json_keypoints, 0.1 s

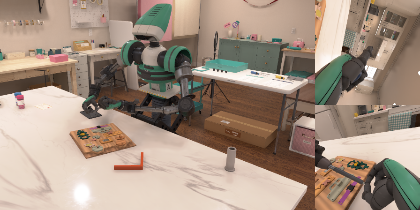R 488 -102 80, 13 76 -64, 99 -10 9, 0, tips 18 39 106, 19 51 108, 6 44 65, -10 42 58, -21 41 53. L 520 28 246, 42 -50 76, -90 -21 37, 0, tips 66 -95 79, 21 -40 77, 5 -39 76, -11 -34 72, -29 -43 74. Base. Camera 1405 1267 713, -70 -63 -34, -68 74 2
{"right": {"points": [471.8, -192.9, 157.2, 478.1, -101.1, 79.5, 497.9, -103.2, 81.2], "thumb": [17.5, 39.1, 106.2], "index": [19.3, 51.3, 107.7], "middle": [6.2, 44.3, 65.1], "ring": [-10.0, 41.9, 58.0], "little": [-21.5, 41.2, 52.8]}, "left": {"points": [469.2, 88.2, 155.1, 511.1, 26.2, 249.4, 529.2, 30.4, 242.0], "thumb": [65.7, -95.0, 79.4], "index": [21.4, -40.0, 76.9], "middle": [4.6, -38.6, 75.9], "ring": [-11.2, -34.3, 71.9], "little": [-28.6, -43.1, 74.0]}, "base": [0.0, 0.0, 0.000]}

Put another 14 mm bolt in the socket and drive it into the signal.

{"right": {"points": [471.4, -191.7, 157.7, 477.9, -100.0, 80.0, 497.7, -102.1, 81.8], "thumb": [17.5, 40.8, 105.9], "index": [19.9, 48.3, 105.6], "middle": [6.2, 44.4, 65.2], "ring": [-10.5, 41.4, 58.3], "little": [-20.8, 40.4, 53.6]}, "left": {"points": [468.9, 88.0, 155.9, 511.0, 26.1, 250.2, 529.1, 30.3, 242.8], "thumb": [64.4, -95.2, 79.7], "index": [21.5, -40.8, 71.7], "middle": [4.7, -41.1, 70.5], "ring": [-11.3, -36.4, 67.1], "little": [-28.6, -43.0, 72.5]}}
